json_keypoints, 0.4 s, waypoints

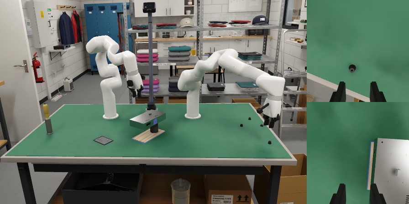R 326 -66 271, -15 10 -98, 51 86 1, 34. L 506 761 135, 4 -10 -99, -91 -42 1, 34. Camera 2058 201 797, -94 -9 -32, -8 100 -3
{"right": {"points": [344.4, -77.7, 389.1, 312.0, -89.4, 271.0, 339.5, -42.7, 271.2]}, "left": {"points": [501.5, 773.3, 254.1, 481.8, 749.5, 135.0, 531.1, 772.4, 134.7]}}

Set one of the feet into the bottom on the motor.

{"right": {"points": [344.5, -77.7, 389.1, 312.0, -89.4, 271.1, 339.6, -42.7, 271.3]}, "left": {"points": [515.4, 774.6, 161.3, 490.7, 764.9, 41.2, 541.5, 783.9, 41.5]}}
